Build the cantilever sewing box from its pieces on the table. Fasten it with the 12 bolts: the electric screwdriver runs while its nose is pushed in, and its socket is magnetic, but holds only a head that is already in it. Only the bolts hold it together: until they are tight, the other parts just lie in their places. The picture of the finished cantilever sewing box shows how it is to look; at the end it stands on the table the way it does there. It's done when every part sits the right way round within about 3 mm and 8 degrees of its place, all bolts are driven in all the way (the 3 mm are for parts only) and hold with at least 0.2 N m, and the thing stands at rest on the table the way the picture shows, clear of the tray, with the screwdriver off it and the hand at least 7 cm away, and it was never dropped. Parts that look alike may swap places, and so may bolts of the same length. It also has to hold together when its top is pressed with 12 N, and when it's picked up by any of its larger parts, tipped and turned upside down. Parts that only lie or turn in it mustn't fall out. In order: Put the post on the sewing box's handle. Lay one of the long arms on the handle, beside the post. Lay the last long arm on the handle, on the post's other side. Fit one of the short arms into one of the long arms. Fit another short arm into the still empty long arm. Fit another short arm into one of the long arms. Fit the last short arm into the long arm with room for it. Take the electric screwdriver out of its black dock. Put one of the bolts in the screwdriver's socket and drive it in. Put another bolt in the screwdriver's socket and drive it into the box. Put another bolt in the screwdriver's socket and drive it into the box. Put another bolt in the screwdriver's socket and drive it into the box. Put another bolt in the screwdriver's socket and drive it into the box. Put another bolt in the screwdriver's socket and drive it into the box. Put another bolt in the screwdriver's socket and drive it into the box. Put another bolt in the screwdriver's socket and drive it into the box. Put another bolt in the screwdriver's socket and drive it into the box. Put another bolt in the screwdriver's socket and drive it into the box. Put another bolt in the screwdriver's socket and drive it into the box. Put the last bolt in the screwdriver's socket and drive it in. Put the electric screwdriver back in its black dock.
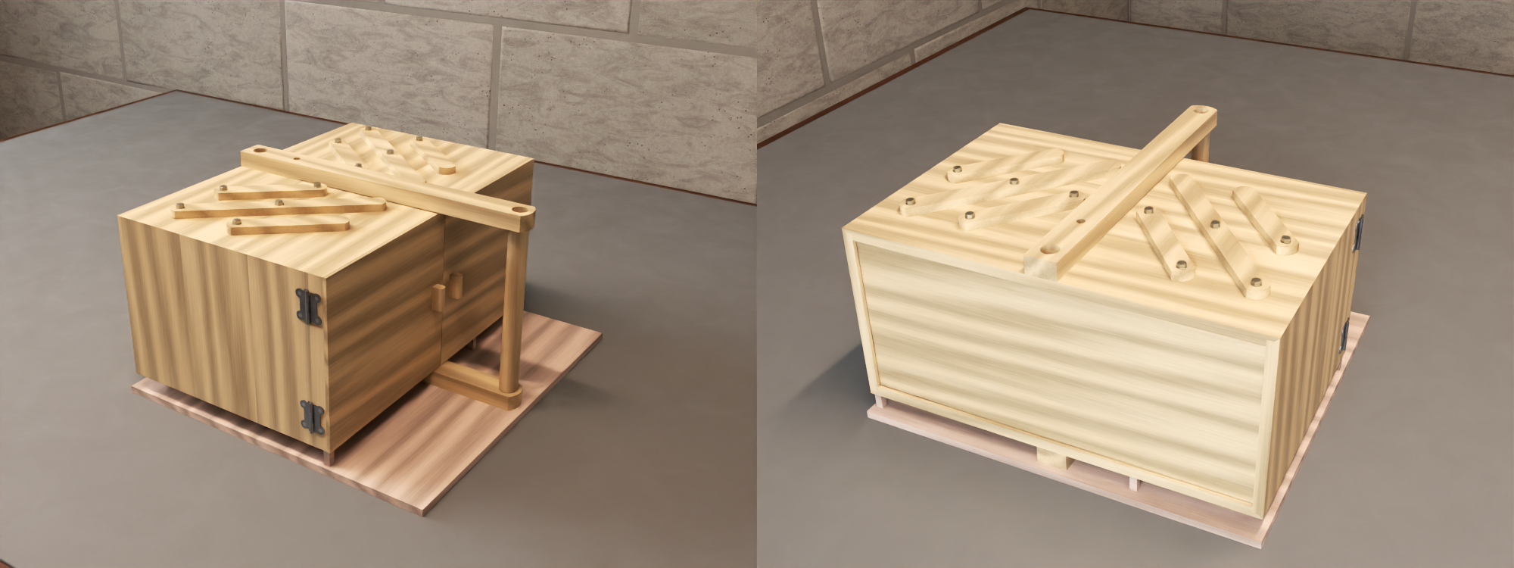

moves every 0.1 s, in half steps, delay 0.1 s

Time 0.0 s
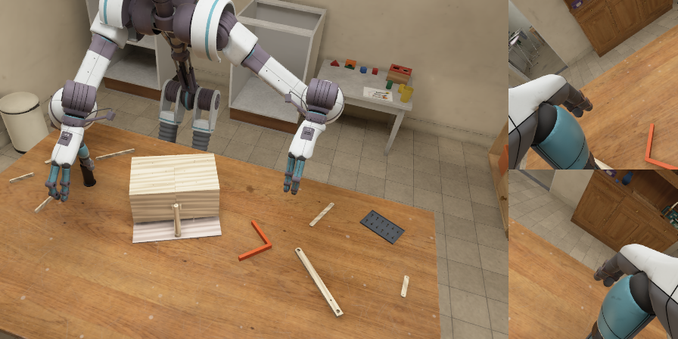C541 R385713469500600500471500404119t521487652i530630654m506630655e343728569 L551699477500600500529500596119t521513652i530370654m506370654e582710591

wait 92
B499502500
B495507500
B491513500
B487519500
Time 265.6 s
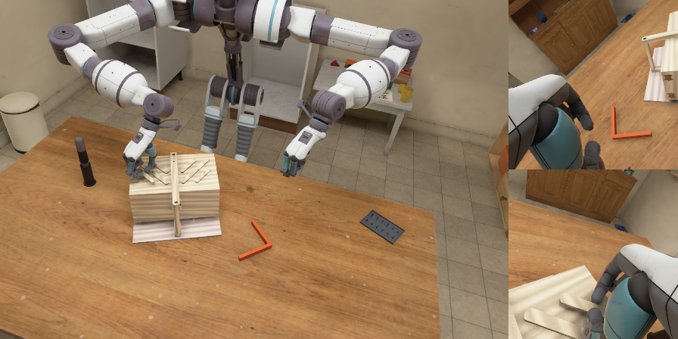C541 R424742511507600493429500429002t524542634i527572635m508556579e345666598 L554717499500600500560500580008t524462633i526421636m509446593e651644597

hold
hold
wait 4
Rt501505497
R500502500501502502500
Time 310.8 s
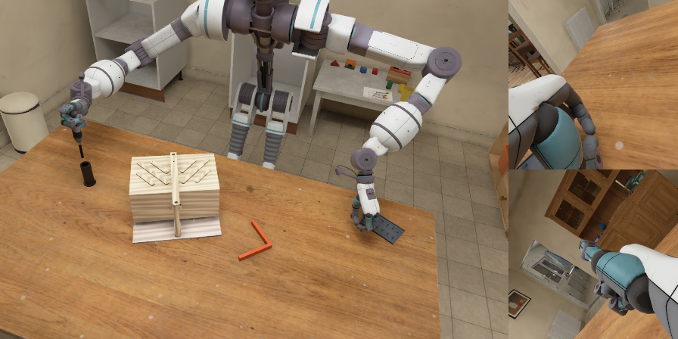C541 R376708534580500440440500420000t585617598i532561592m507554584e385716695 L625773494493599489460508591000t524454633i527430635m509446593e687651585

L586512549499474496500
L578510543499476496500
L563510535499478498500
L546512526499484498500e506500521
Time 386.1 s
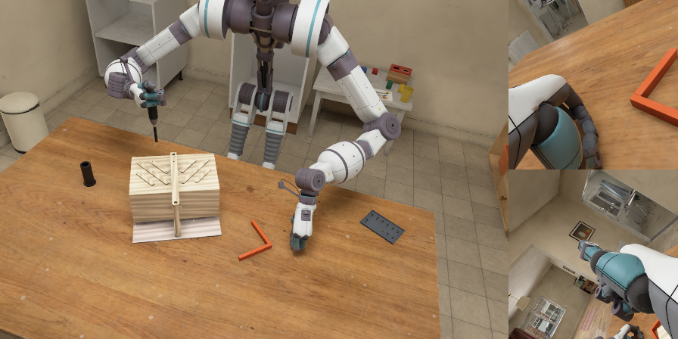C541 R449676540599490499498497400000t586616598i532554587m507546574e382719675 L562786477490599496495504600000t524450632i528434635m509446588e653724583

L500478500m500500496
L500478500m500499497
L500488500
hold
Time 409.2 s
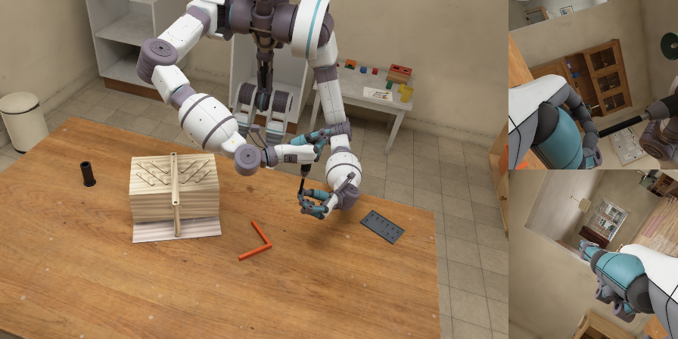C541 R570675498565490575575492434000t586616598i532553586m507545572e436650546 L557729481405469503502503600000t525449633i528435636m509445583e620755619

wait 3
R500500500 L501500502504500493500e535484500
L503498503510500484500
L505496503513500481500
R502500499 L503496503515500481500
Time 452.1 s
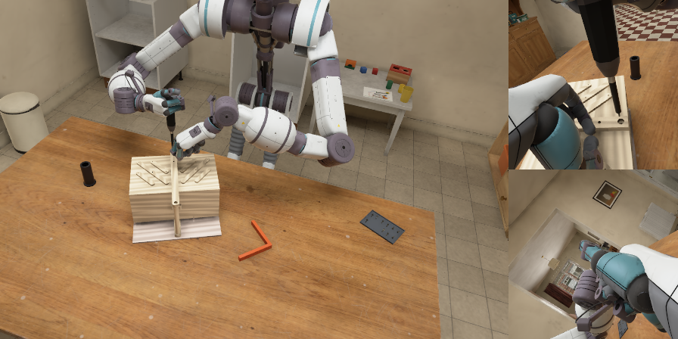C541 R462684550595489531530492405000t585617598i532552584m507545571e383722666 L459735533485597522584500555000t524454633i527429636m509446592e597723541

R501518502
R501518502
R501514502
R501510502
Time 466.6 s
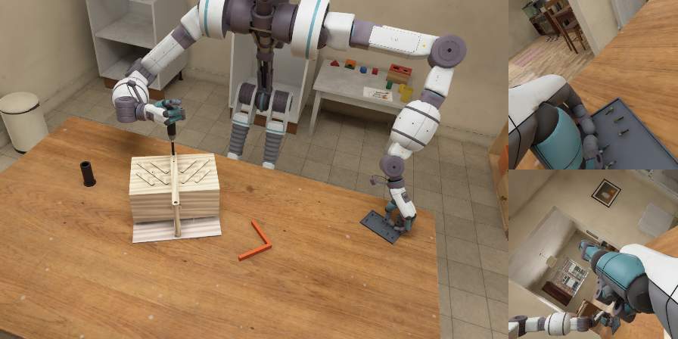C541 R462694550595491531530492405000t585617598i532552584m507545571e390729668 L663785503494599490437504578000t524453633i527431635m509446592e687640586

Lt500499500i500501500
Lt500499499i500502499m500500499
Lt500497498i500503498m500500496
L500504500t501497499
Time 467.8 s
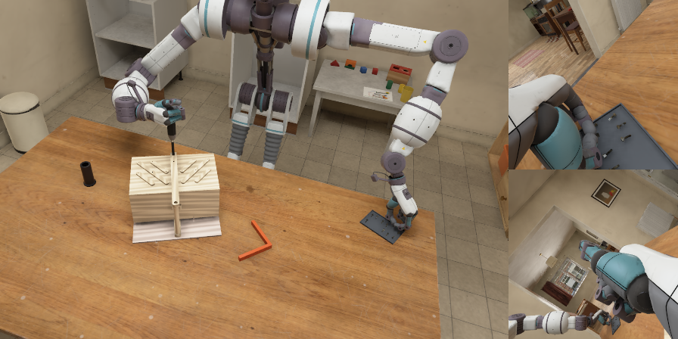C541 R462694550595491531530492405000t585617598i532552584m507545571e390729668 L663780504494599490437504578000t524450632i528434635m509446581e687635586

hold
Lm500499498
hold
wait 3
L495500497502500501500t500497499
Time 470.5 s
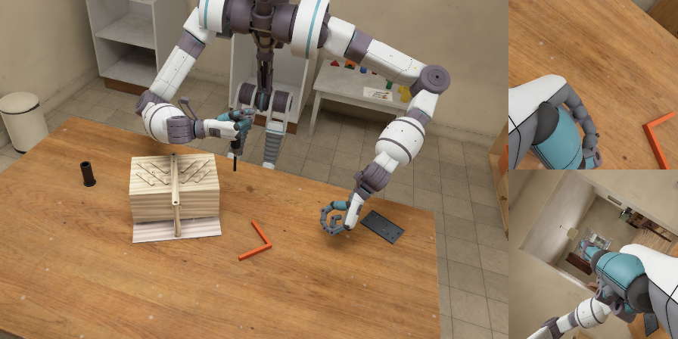C541 R520678521581489558557492418000t585617598i532552584m507545570e413734608 L584765488417553516483448584000t524450632i528434635m509444578e684672588

R597480454499488502500 L448458489486506538500
R596480452499488502500 L455462489484504536500
R596482452499488502500 L459466490484504536500
R595478454499488502500e574468421 L462462491482502537500
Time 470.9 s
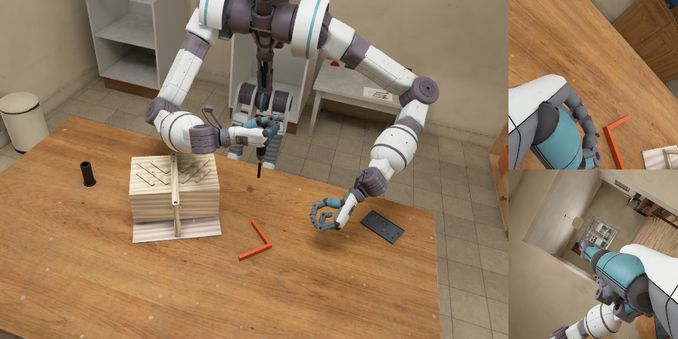C541 R540675512575489566565492425000t585617598i532552584m507545570e428730590 L573755486406532515499454589000t524450632i528434634m509444578e681687593

R592480453499490502500 L464464490482500537500
R587484457499490502500 L466466492481498535500
R582488460499490502500e574462442 L469464493479498534500
R572494468498492501500 L472466496479496534500
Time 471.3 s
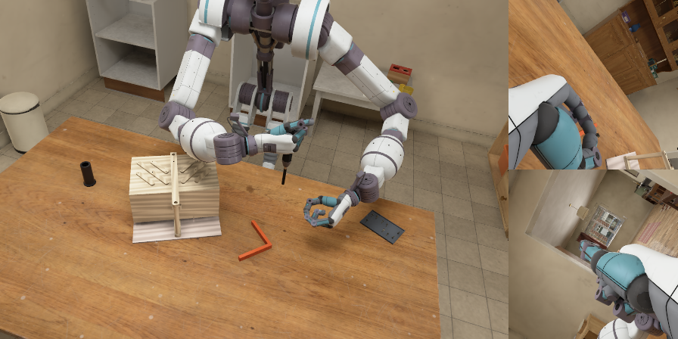C541 R558671503568489572572492431000t585617598i532552584m507545570e445723574 L565746484401510513509468594000t524450632i528434634m509444578e671711603

R555500475498494501500e548474466 L474468497479494534500
R535506485 L476468497478492532500
R517506493499500502500e503484489 L478468496478490530500
R506508498 L482470497480488529500
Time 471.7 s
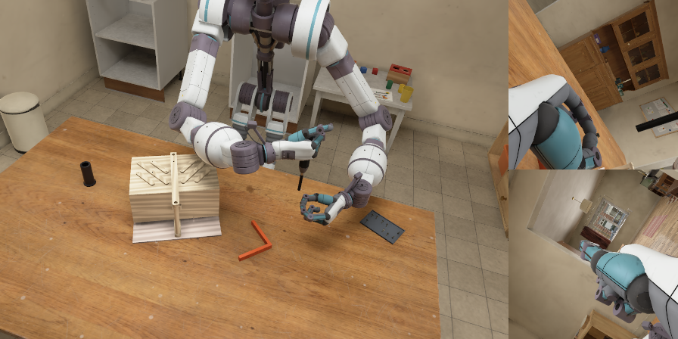C541 R568672498565489575575492434000t585617598i532552584m507545570e456718567 L561738482401490509510485598000t524450632i528434634m509444578e654732611

Re491492497 L485474498479488527500
L487476500482490524500
L489476499487492519500
L494478500491496513500
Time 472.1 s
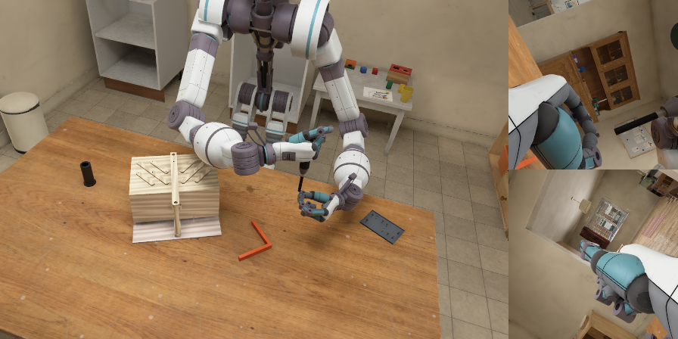C541 R569673498565489575575492434000t585617598i532552584m507545570e455717566 L558732482404473504504500600000t524450632i528434634m509444578e635747617

L496484501
L498490501
hold
L501498502i500502500
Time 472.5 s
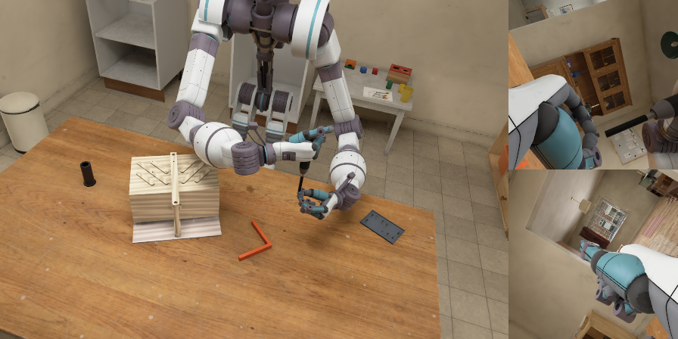C541 R569673498565489575575493434000t585617598i532552584m507545570e455717566 L557729482405470504503503600000t524450632i528434634m509444578e630750618

hold
hold
Lt501496498
hold
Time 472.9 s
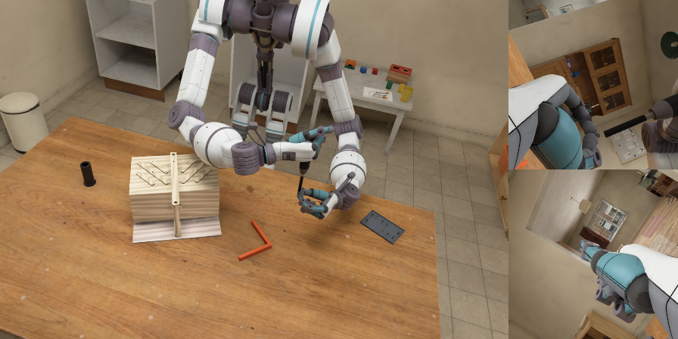C541 R569673498565489575575493434000t585617598i532552584m507545570e455717566 L557728482405469504503503600000t524450633i528435635m509444578e630750618

hold
R500498500498498501500 Li501502499
hold
hold
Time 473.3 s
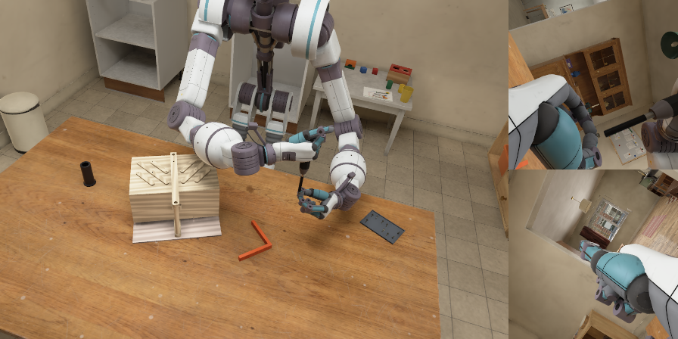C541 R569673498565489575575492434000t585617598i532552584m507545570e455717566 L557729482405469504503503600000t524450633i528435635m509444578e630750618

R500504500
R500510500 Li500502499
R500510500
R500506500
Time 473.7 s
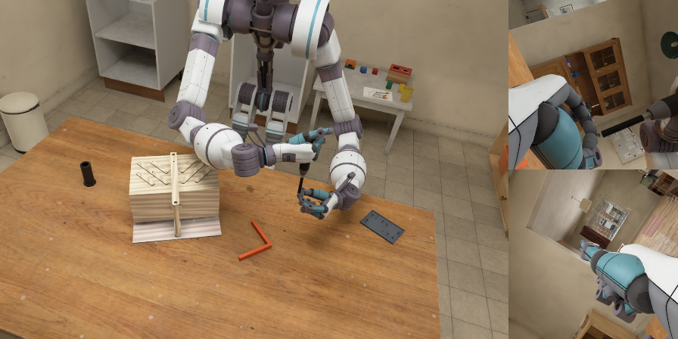C541 R569674498565489576575492435000t585617598i532552584m507545570e456717566 L557729482405469504503503600000t524450633i528435635m509444578e630750618

R502502499
R502502501
R505500503
R505500503
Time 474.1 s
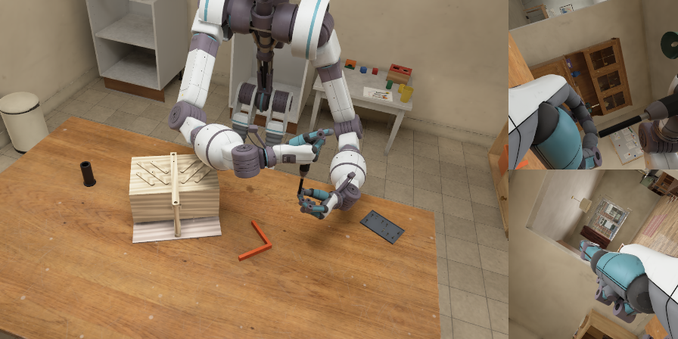C541 R569675498565489576575492435000t585617598i532552584m507545570e456717566 L557729482405469504503503600000t524450633i528435635m509444578e630750618

R507498504
R507498504498500501500
Li500502500
hold
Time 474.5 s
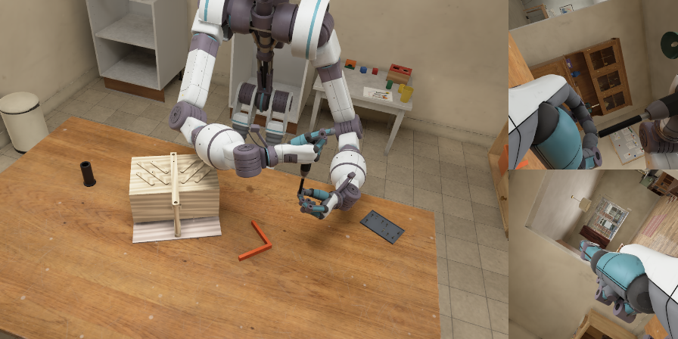C541 R570675498565490576575492434000t585617598i532552584m507544570e457717566 L557729482405469504503503600000t524450633i528435635m509444578e630750618

hold
hold
Lm500500502
hold
R501498502 Lm500500503
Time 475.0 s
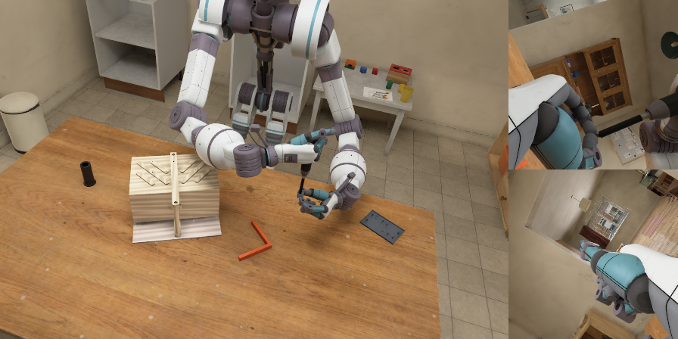C541 R570675498565490575575492434000t585617598i532552584m507545570e457717566 L557729482405469504503503600000t524450633i528435635m509444579e630750618

R498494501
R496494499
R490496495
R489500493
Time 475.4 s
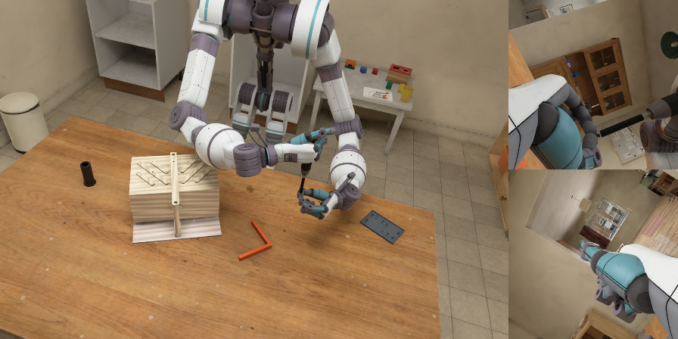C541 R570674498565490576575492435000t585617598i532552584m507545570e457717566 L557729482405469504503503600000t524450633i528435635m509445582e630750618

R493502496
L500502500
R502502501
L500500500
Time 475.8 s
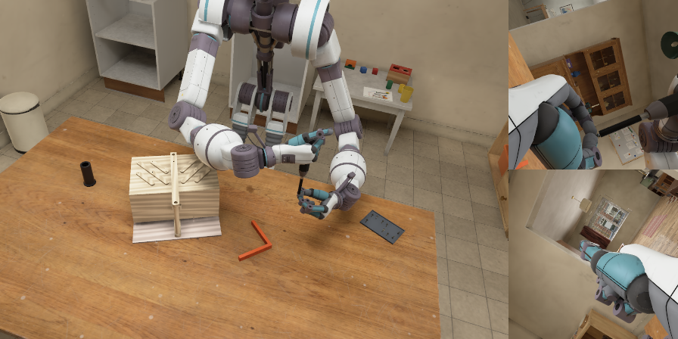C541 R568675497565489576575492435000t585617598i532552584m507545570e456717566 L557729482405470504503503600000t524450633i528435635m509444582e630750618

R505502503
R506500505
R507500504 L498498501
R505498503
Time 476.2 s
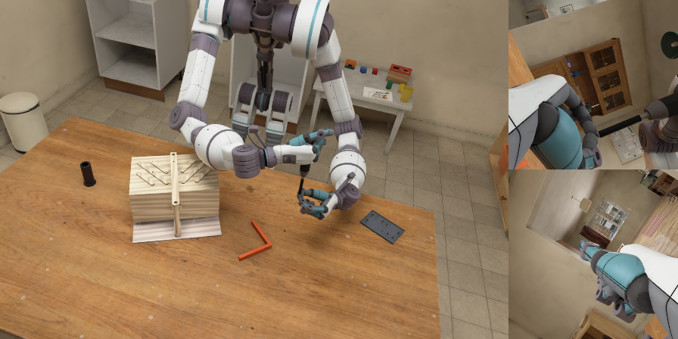C541 R569675498565489576575492435000t585617598i532552584m507545570e457718566 L557729482405469503503503600000t524450633i528435635m509444582e630750618

hold
L500500500
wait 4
R500496500
R498494501
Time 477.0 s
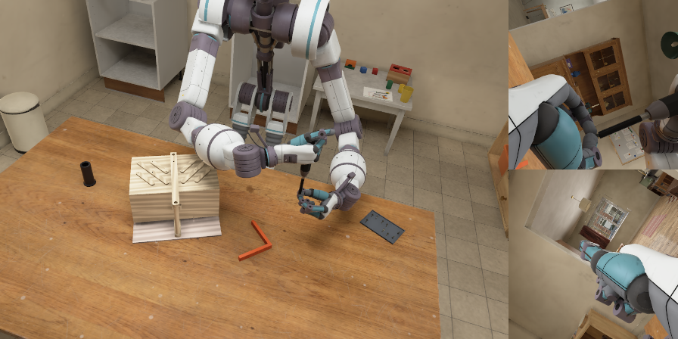C541 R570675498565490575575492434000t585617598i532552584m507545570e457717566 L557729482405469504503503600000t524450633i528435635m509444582e630750618

R493494498
R488496495 Li500501500
R490500495
R495504497
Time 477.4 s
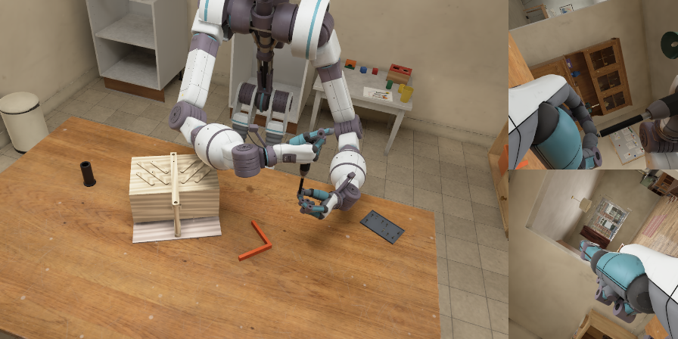C541 R569674498565489576575492435000t585617598i532552584m507545570e456717566 L557729482405469504503503600000t524450633i528435635m509444582e630750618

hold
R501502502
R503500503
R505502503
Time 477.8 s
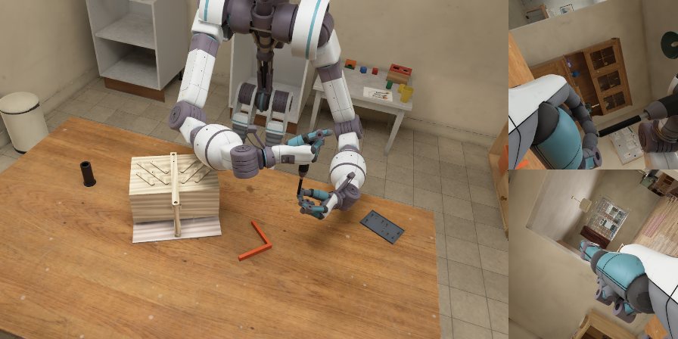C541 R568675497565490576575492435000t585617598i532552584m507545570e456717566 L557729482405469504503503600000t524450633i528435635m509444582e630750618

R507500504 L500500500i500502499
R507500504e496500499
L500498500
R501500502
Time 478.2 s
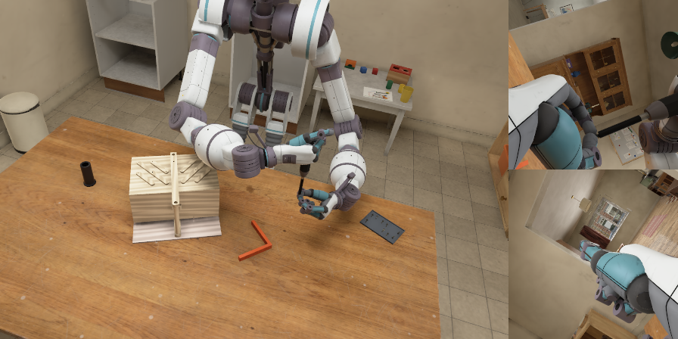C541 R569675498565490576575492435000t585617598i532552584m507545570e457718566 L557729482405469504503503600000t524450633i528435636m509444582e630750618

hold
hold
hold
hold
L501500502501500498500
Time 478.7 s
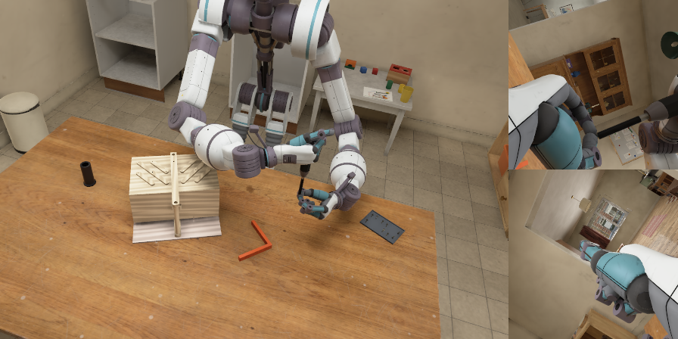C541 R569675498565490576575492434000t585617598i532552584m507545570e456718566 L557729482405469504503503600000t524450633i528435635m509444582e630750618

L501498502506500492500
R501498502 L503498503512500484500e568458498
L503496503514500479500
R502498501498504501500 L503496503514500479500
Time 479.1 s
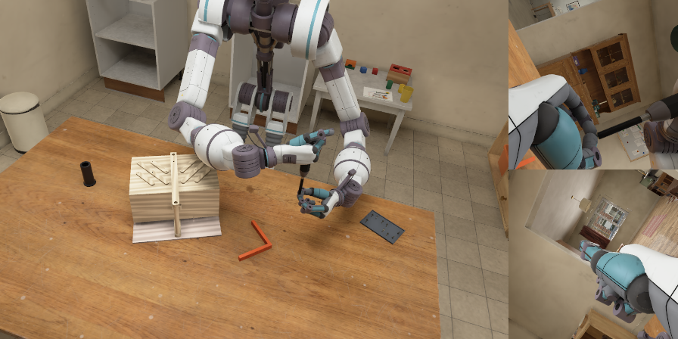C541 R569675498565490575575492434000t585617598i532552584m507545570e456718566 L557729482403476502503497600000t524450633i528435635m509444582e637746617

R507500496498518501500 L503500503511500482500
R512500492498532501500 L501498504509500487500
R514498490498540501500
R513496488498542499500
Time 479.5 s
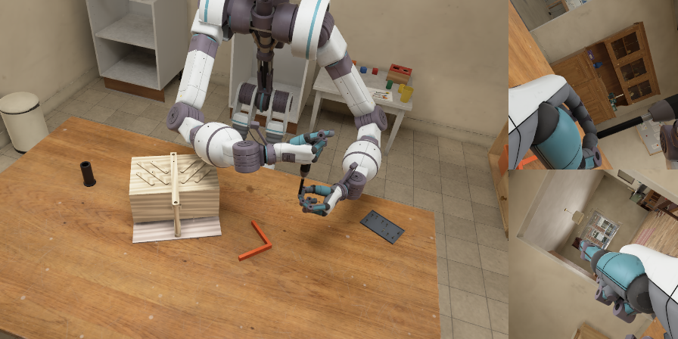C541 R572675496575490565565492424000t585617598i532552584m507545570e454720569 L558729482401487501502489599000t524450633i528435635m509444582e651736615

R512498486499542498500e463522530
R510498486500538500500
R506498494498524501500 L500500500t501495497
R504498499 Li500503499m500500499
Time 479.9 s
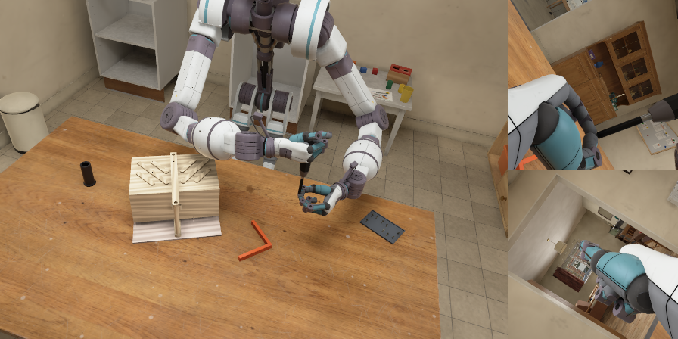C541 R575675493590490543542492410000t585617598i532552584m507544570e447725575 L558729482401487501502489599000t524450633i528435635m509444582e652735615

Lm500500498
R502498499500502500500
R500498500 Lm500500498
hold
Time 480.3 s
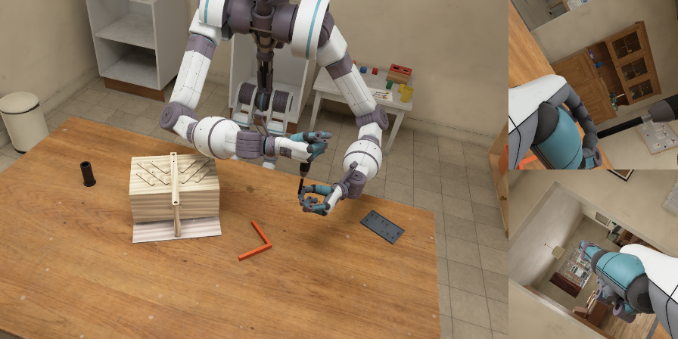C541 R575675492591490541540492409000t585617598i532552584m507544570e446725576 L558729482401487501502489599000t524450633i528434636m509444580e652735615

hold
hold
R502498499498502501500 L500500500
R505500494500518500500
R507502489500530500500 L500500500499500498500
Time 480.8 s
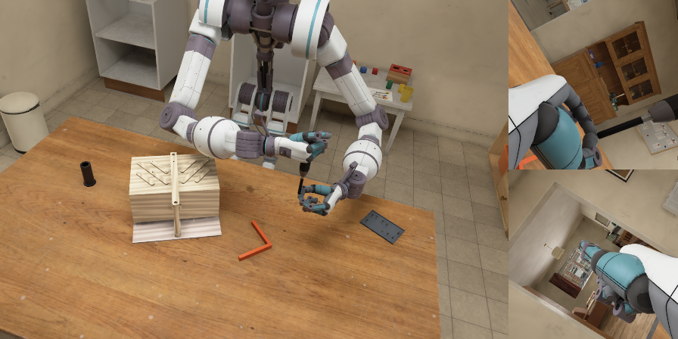C541 R575675492591490540539492408000t585617598i532552584m507544570e446725576 L558729482401487501502489599000t524450633i528434636m509444579e652735615

R505500490498530501500 Lt501496498i501503498
R505500490498524501500
R506500492500520500500 L500500500m500500501
R504500493500520500500e490496501 Lt501497499m500500502
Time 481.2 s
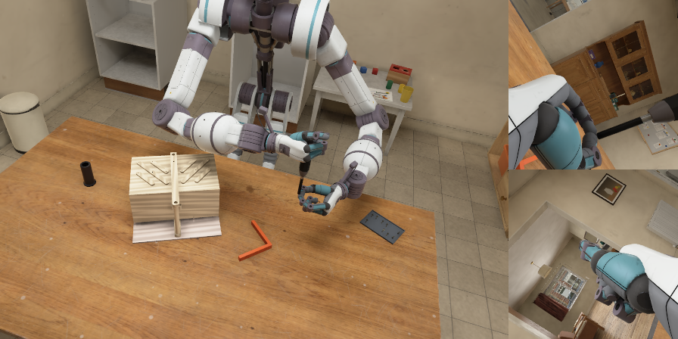C541 R576675489597490522521492403000t585617598i532552584m507544570e439722575 L558729483401488501502489599000t524449632i528434636m509444579e653734615

R504498493500520500500
R506500492500524500500 Li500503499m500500502
R505498488500528500500 L502498501
R504500484500534500500e630596575 L502498501502500499500
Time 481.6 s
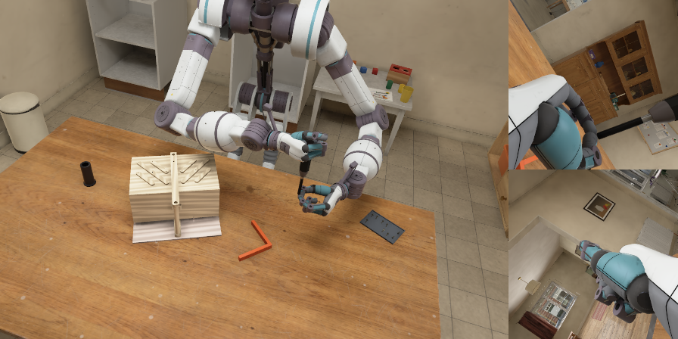C541 R577675487599490508507492401000t585617598i532552584m507544570e443728579 L558729482401488501502489599000t524449632i528434636m509444581e653734615

R504500478500538500500e633578572
R502500479500542500500e632564570
R500500479500544500500e631550566 Li501504497
R498500480500544500500e629538565
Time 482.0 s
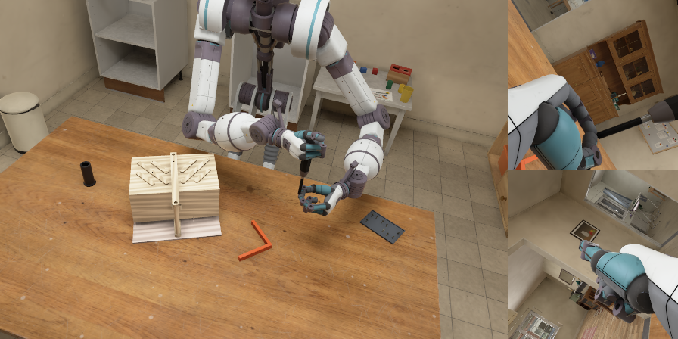C541 R578675482598490484483491402000t585617598i532552584m507544570e468744593 L558729482401488501502488599000t524448632i528434636m509445582e654733615

R500498481500540500500e620524557
R502498493500516500500e521502508
R505498509500488500500e403474450 L500500500499500498500
R496500507500480500500i500501495e380464436 L496500499501500496500
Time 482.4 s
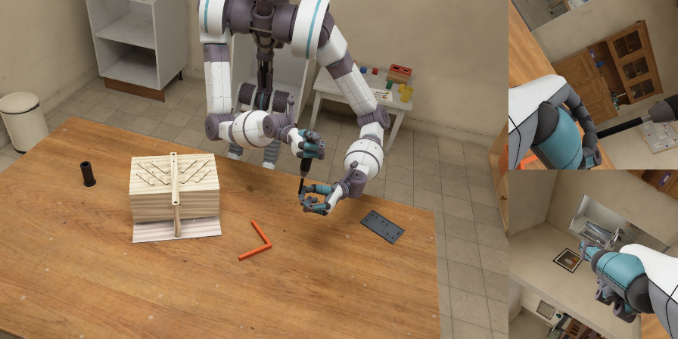C541 R578675478592490462461491408000t585617598i532552584m507544570e485748601 L559729483401488501502488599000t524448632i528434636m509445582e654734615

R492502500e425474460 L496500499504500493500
R499500498 L501502502505500494500
R507494502501498502500e478488484 L507496502503500495500
R505490503e480486481
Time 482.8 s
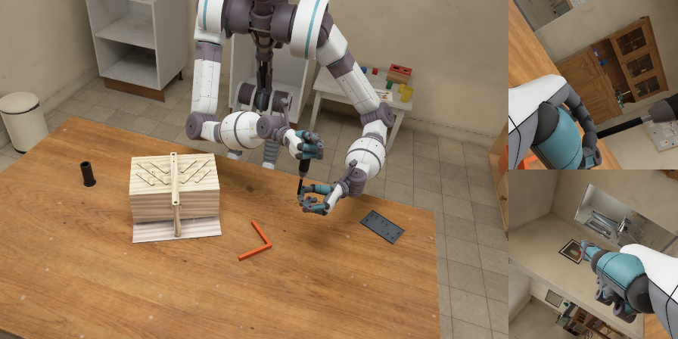C541 R577675479595489470469492405000t585617598i532551583m507544570e469744593 L558729482400492500502487599000t524448632i528434636m509444582e657730613

R498486499e479484479 Lt500498500
R495482497e481484479 Lt500498499
R498476499e480480477 Lm500500499
R502480501 L500500500
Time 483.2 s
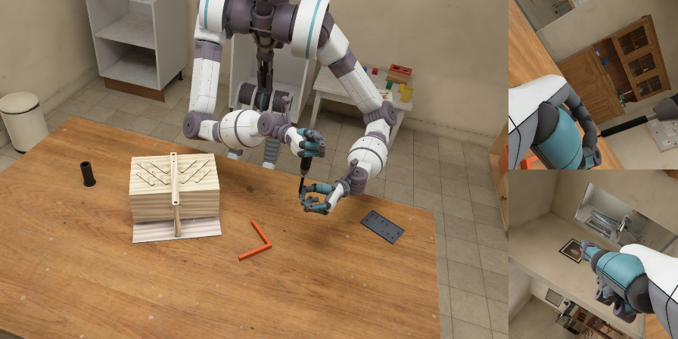C541 R577673479595489470469492405000t585617598i532551583m507544570e465741590 L558729482400493500501486599000t524448632i528435635m509444582e659728613

hold
Lm500500498
R498498501501500502500
R498498501
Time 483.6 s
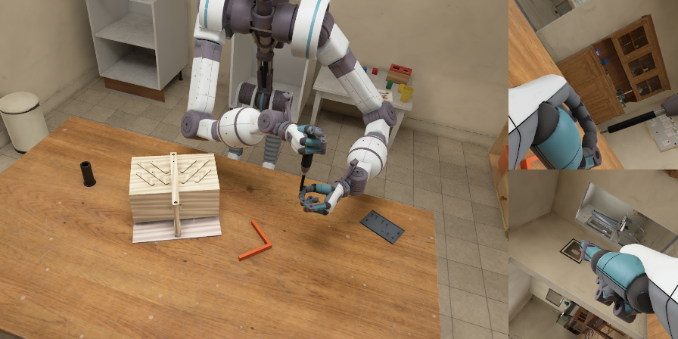C541 R578671479595489470470492405000t585617598i532551583m507544570e464740588 L558729482400493500501486599000t524449632i528435635m509444580e659728613

hold
hold
hold
hold
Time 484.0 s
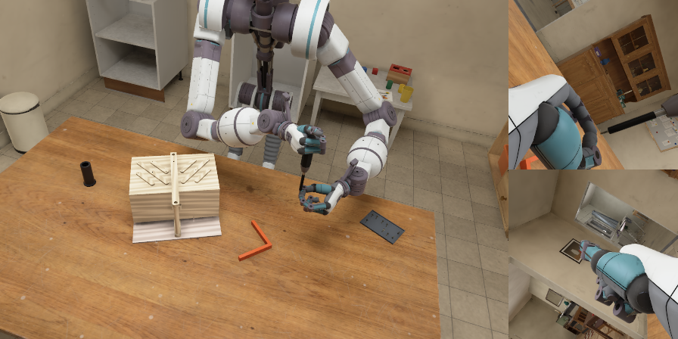C541 R577671479595489470470492405000t585617598i532551583m507544570e464740588 L558729482400493500501486599000t524449632i528435635m509445579e659728613

hold
hold
hold
hold
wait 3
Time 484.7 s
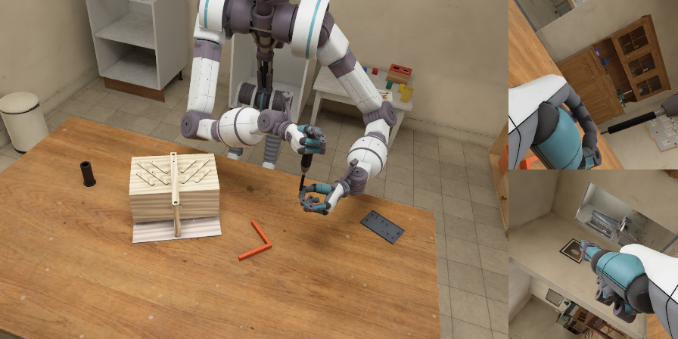C541 R577671479595489470470492405000t585617598i532551583m507544570e464740588 L558729482400493500501486599000t524449632i528435635m509445579e659728613

hold
L499500502499500498500
R498496501 L493500504497502497500t500500499i500501499m500501504
R489492499505502503500 L483498505495504491500t500503501i500497500m500502509
R472494498509502503500e475492493 L469498507491508486500t500505501i499494500m499499510e520474471
